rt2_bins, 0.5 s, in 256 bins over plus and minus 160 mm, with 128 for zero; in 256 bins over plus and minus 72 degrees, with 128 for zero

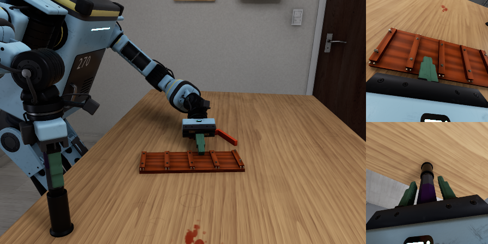R 263 -567 133, 1 0 -100, 64 -76 1, 52. L 532 -165 23, 17 -85 -50, -98 -19 -1, 0. Base. Camera 581 -1079 431, -11 94 -32, 99 12 1

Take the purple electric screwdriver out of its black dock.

0 128 128 128 128 129 128 255 128 128 128 128 128 128 255 128 128 128
